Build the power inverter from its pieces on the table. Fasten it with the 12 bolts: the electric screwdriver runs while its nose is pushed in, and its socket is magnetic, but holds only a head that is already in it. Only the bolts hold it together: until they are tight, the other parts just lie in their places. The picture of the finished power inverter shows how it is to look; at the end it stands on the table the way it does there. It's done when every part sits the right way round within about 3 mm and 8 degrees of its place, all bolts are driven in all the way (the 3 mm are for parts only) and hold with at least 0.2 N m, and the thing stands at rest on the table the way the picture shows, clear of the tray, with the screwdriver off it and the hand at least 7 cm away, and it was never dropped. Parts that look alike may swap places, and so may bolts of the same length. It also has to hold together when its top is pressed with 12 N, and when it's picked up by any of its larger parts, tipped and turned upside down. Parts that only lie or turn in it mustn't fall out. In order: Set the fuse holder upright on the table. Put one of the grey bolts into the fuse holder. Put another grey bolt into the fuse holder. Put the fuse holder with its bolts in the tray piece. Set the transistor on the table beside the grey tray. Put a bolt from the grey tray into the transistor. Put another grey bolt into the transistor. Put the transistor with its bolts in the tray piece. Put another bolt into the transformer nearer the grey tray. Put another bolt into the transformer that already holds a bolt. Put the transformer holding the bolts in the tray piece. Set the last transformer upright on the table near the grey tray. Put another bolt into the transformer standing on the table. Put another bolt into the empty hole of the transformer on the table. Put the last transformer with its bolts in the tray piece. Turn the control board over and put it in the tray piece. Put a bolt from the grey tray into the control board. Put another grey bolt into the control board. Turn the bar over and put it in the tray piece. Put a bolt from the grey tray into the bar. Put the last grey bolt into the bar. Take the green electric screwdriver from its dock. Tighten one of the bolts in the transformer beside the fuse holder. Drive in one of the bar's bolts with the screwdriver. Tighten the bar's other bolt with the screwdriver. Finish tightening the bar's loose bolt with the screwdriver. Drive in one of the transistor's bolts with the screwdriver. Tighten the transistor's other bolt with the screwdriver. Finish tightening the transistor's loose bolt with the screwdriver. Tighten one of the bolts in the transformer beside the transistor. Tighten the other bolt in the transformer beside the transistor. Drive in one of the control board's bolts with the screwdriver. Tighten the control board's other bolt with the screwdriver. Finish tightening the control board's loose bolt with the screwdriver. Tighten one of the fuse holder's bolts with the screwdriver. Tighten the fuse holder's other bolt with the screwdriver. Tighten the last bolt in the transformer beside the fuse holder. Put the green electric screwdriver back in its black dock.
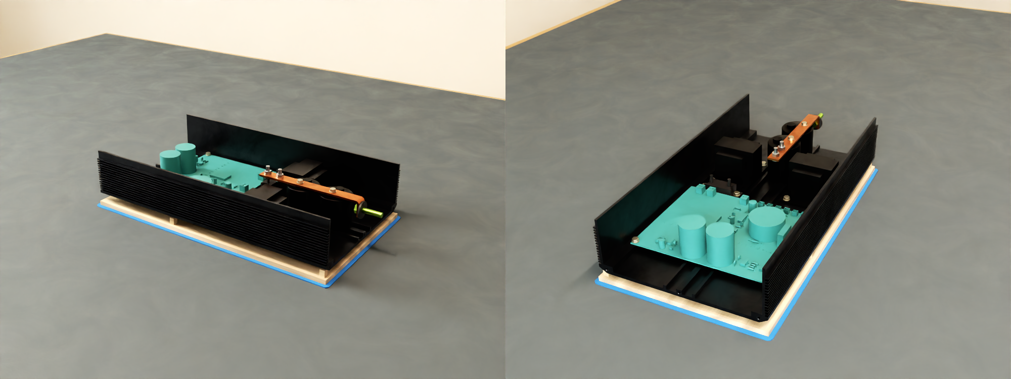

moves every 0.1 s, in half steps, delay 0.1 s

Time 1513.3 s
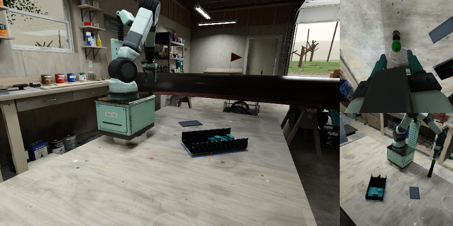C515 R467530590500600500597500478058e476427523

hold
hold
hold
hold
hold
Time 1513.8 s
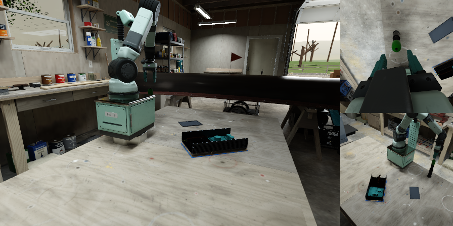C515 R467530590500600500597500478058e476427523

done
